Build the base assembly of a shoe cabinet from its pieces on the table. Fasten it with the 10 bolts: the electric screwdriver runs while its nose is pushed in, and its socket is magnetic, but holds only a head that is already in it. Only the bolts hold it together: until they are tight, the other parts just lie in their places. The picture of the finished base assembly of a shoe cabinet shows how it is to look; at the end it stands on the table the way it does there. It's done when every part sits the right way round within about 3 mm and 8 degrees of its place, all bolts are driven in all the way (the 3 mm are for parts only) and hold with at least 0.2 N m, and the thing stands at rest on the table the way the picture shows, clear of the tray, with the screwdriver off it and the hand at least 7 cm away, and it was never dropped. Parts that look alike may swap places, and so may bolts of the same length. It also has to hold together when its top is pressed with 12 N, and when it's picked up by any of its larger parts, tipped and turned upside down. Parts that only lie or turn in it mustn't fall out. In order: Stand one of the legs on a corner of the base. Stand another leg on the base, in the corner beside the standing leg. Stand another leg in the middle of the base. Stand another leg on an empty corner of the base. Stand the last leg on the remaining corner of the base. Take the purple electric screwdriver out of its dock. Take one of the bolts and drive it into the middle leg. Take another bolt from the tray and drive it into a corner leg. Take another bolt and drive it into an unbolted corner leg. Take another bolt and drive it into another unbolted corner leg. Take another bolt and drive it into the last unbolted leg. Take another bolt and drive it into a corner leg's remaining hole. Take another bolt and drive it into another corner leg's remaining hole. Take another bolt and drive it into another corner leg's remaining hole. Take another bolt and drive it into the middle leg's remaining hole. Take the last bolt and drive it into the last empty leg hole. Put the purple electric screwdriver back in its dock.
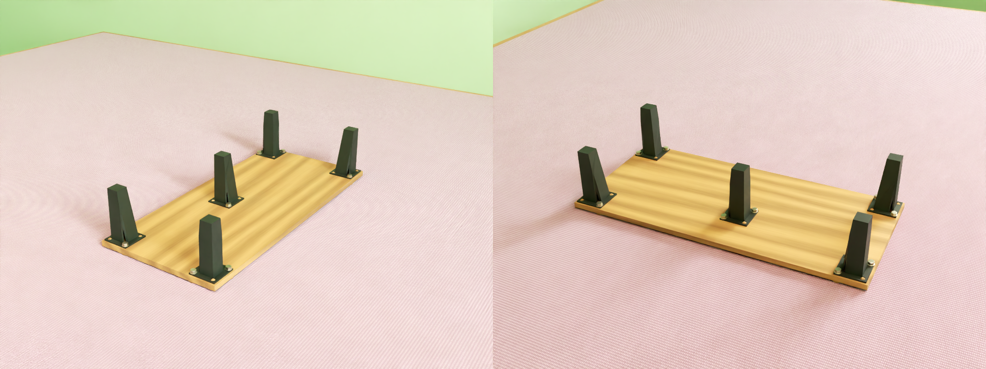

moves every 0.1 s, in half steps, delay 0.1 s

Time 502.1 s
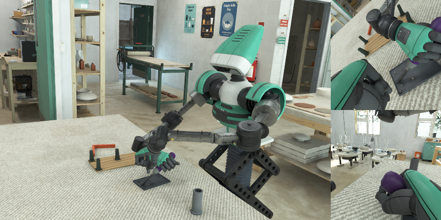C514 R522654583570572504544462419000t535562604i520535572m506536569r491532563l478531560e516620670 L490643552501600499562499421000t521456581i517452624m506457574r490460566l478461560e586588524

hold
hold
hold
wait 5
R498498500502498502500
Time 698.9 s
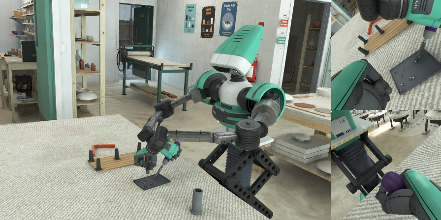C514 R524647613532566567585511449000t535562604i520535572m506536568r491532563l478531560e504604671 L490644551501600499561499421000t521456581i517453624m506457574r490460566l478461560e585587524

R496500496498500500500
R498504498
R498504498
R500502496
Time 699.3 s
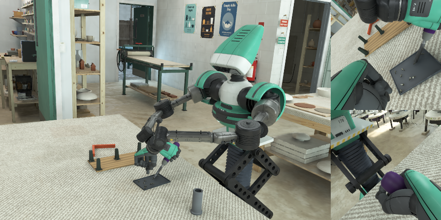C514 R523648612533566567585510449000t535562604i520535572m506536568r490532563l478531560e504603670 L490644551501600499561499421000t521456581i517453624m506457574r490460566l478461560e585587524

R500502494498502500500
R504502486500506500500m500509488r499512491
R507502476500510500500
R509502472500512500500
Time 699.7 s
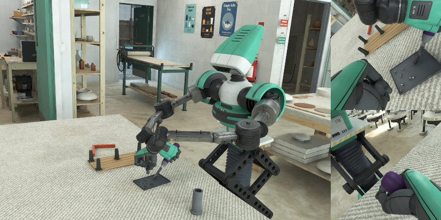C514 R523648610534567566584510446000t535562604i520535572m505536568r491532563l478531560e505604669 L490644551501600499561499421000t521456581i517453624m506457574r490460566l478461560e585587524

R507500472500512500500
R507500472500512500500
R507498470500512500500m501509488
R507498470502512498500
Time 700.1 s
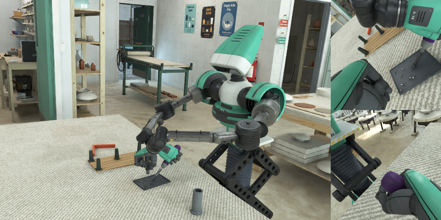C514 R525649604539567563579511439000t535562604i520535572m505536568r491532563l478531560e506604666 L490644551501600499561499421000t521456581i517453624m506457574r490460566l478461560e585587524

R505496470500510498500
R497498474500508500500
R489498476
R481498479500502500500
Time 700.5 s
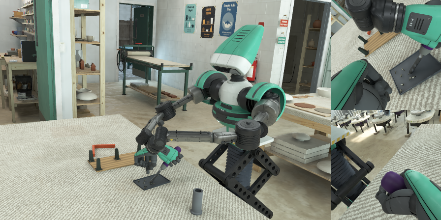C514 R525648597544567560574511434000t535562604i520535572m505536568r491532563l478531560e507604661 L490644551501600499561499421000t521456581i517453624m506457574r490460566l478461560e585587524

R479498481
R477498483
R477498481r499512492
R475498481l499511489
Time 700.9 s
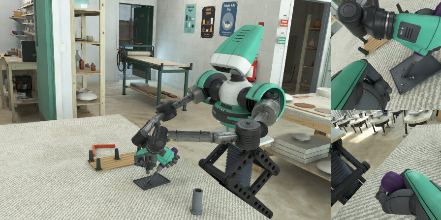C514 R520648593544567560574510434000t535562604i520535572m505536568r491532563l478531560e509602654 L490644551501600499561499421000t521456581i517453624m506457574r490460566l478461560e585587524

R479500483
R488506490496500504500
R498514500492500508500
R502518506492500510500e487502524
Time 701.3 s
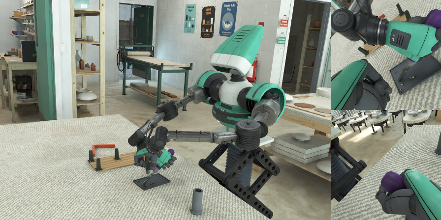C514 R517649590543569559574511433000t535562604i520535572m505536568r491532563l478531560e510601650 L490644551501600499561499421000t521456581i517453624m506457574r490460566l478461560e585587524

R504518506492500512500
R504516504492500510500
R504512502492500506500
R500508500
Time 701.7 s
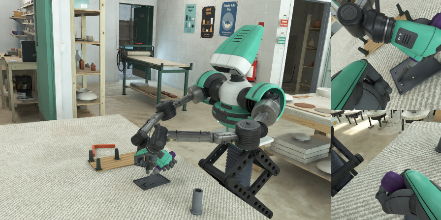C514 R517654591537575555573513433000t535562604i520535572m505536568r491532563l478531560e508601656 L490644551501600499561499421000t521456581i517453624m506457574r490460566l478461560e585587524

hold
Rr499511491
R498498498500500500500l499510488
hold
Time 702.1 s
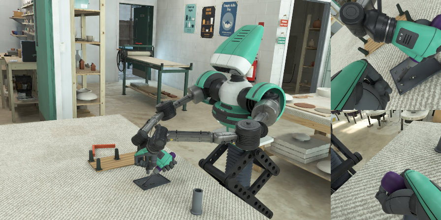C514 R517654591536576554573513433000t535562604i520535572m505536568r491532563l478531560e507602656 L490644551501600499561499421000t521456581i517453624m506457574r490460566l478461560e585587524

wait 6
Rl500511488
hold
hold
hold
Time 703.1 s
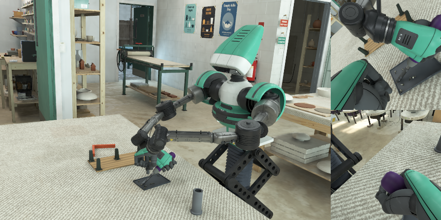C514 R517654591537576554573513433000t535562604i520535572m505536568r491532563l478531560e507602656 L490644551501600499561499421000t521456581i517453624m506457574r490460566l478461560e585587524

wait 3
R498498502504496504500
R494500506512490514500
R492500506517486517500
hold
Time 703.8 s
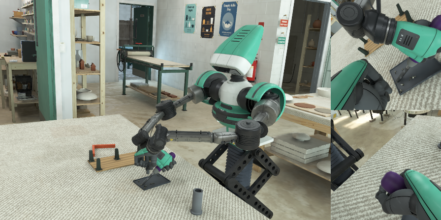C514 R516655592528574561575522438000t535562604i520535572m505536568r491532563l478531560e508600653 L490644551501600499561499421000t521456581i517453624m506457574r490460566l478461560e585587524

R500498498498500500500
R506502496486510488500
R510502494477518483500
R512502492473520479500
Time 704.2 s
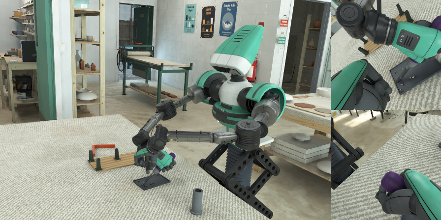C514 R517655591535577554573514433000t535562604i520535572m505536568r491532563l478531560e507602656 L490644551501600499561499421000t521456581i517453624m506457574r490460566l478461560e585587524

R510500494477516483500
R506498496488510490500
R500498500502500500500m501509488r498512492
R494496504514490510500
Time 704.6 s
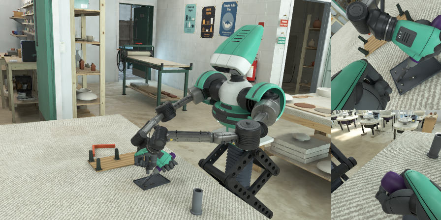C514 R518655590544579543568501427000t535562604i520535572m505536568r491532563l478531560e507605661 L490644551501600499561499421000t521456581i517453624m506457574r490460566l478461560e585587524

R494496506518486513500
R500498508512492510500
R510496508502498506500
R519494515494500510500e485498537
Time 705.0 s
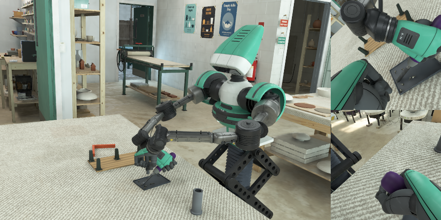C514 R518655591535577553572513432000t535562604i520535572m505536568r490532563l478531560e507603658 L490644551501600499561499421000t521456581i517453624m506457574r490460566l478461560e585587524

R521492517488498512500
R519492517488500512500
R514492512492500508500r499512491l500511489
R506494504496500506500
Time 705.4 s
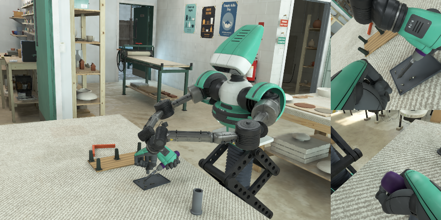C514 R521654594529583548572515432000t535562604i520535572m505536568r490532563l478531560e505603666 L490644551501600499561499421000t521456581i517453624m506457574r490460566l478461560e585587524

R502496500498500502500
hold
R500498500498500500500
hold
hold
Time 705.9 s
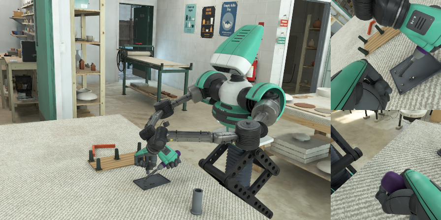C514 R522654595528583548572515432000t535562604i520535572m505536568r491532563l478531560e504603667 L490644551501600499561499421000t521456581i517453624m506457574r490460566l478461560e585587524

hold
hold
hold
hold
Rl499510488
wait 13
Rr499512491l500511488
hold
hold
hold
hold
hold
hold
hold
hold
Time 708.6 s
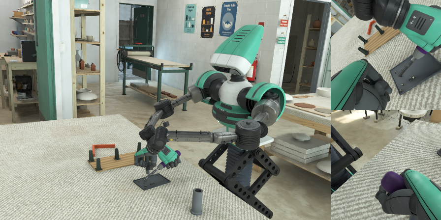C514 R522654595528583547572515432000t535562604i520535572m506536568r491532563l478531560e504603667 L490644551501600499561499421000t521456581i517453624m506457574r490460566l478461560e585587524

hold
hold
hold
hold
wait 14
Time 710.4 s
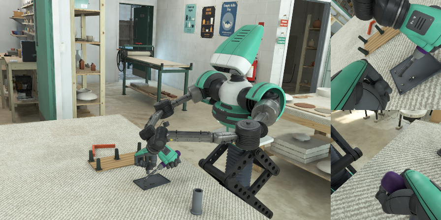C514 R522654595528583547572515432000t535562604i520535572m506536568r491532563l478531560e504603667 L490644551501600499561499421000t521456581i517453624m506457574r490460566l478461560e585587524

hold
hold
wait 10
Rl499510488
hold
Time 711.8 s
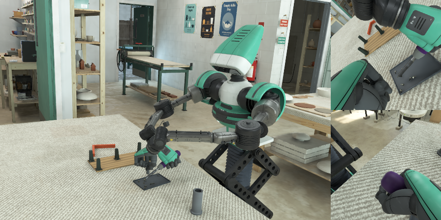C514 R522654595528583547572515432000t535562604i520535572m506536568r491532563l478531560e504603667 L490644551501600499561499421000t521456581i517453624m506457574r490460566l478461560e585587524

hold
hold
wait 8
Rl500511489
hold
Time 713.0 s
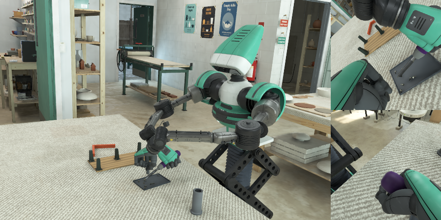C514 R522654595528583547572515432000t535562604i520535572m505536568r491532563l478531560e504603667 L490644551501600499561499421000t521456581i517453624m506457574r490460566l478461560e585587524

hold
hold
hold
hold
Rm500509488
hold
hold
hold
Rm501509488
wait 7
Rl499510488
hold
hold
hold
Rl500511488
hold
hold
Rr498512492
hold
hold
hold
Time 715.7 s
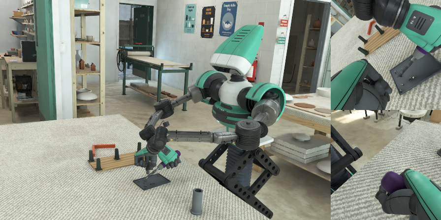C514 R522654595528583547572515432000t535562604i520535572m505536568r491532563l478531560e504603667 L490644551501600499561499421000t521456581i517453624m506457574r490460566l478461560e585587524

hold
hold
hold
hold
hold
hold
Rr499512491
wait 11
Rm501509488
hold
Rr499512491
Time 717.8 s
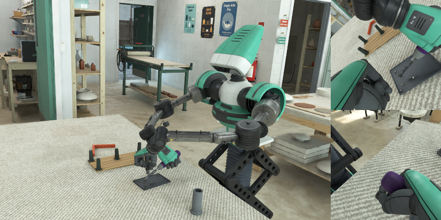C514 R522654595528583547572515432000t535562604i520535572m505536568r491532563l478531560e504603667 L490644551501600499561499421000t521456581i517453624m506457574r490460566l478461560e585587524

hold
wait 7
R500490500
R500478502
R492464508504510494500
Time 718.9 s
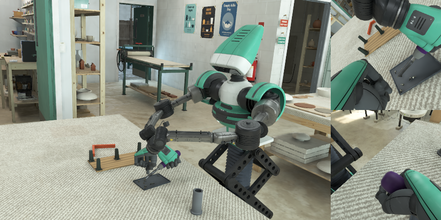C514 R522654595528583548572515432000t535562604i520535572m505536568r491532563l478531560e504603668 L490644551501600499561499421000t521456581i517453624m506457574r490460566l478461560e585587524

R485454519511522482500
R475446529515532473500
R469442533517536467500
R467442535515538465500e492494546 L502498508498496500500
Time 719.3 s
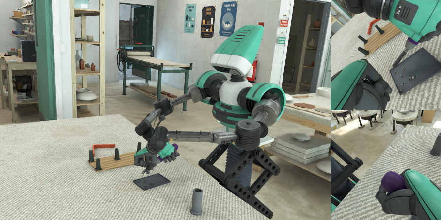C514 R520645598543576548563512423000t535562604i520535572m505536568r491532563l478531560e503602672 L490644551501600500561499421000t521456581i517453624m506457574r490460566l478461560e585587524

R469444535513538464500 L505498516498490500500
R471446537511536464500 L509498534500482500500
R471446541509536462500 L516500556500470500500
R469446543505536462500 L521502575500462500500
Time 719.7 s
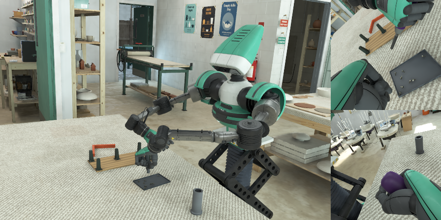C514 R513631606576554537540506409000t535562604i520535572m505536568r491532563l478531560e503602686 L491644556501600499569498427000t521456581i517453624m506457574r490460566l478461560e588586522

R469448543503538462500 L523502585500456502500
R473450541501538462500i501510483 L523502589500454502500
R475450539499538462500e517498577 L523502585500452500500
R477448537495536462500 L523506585502452500500
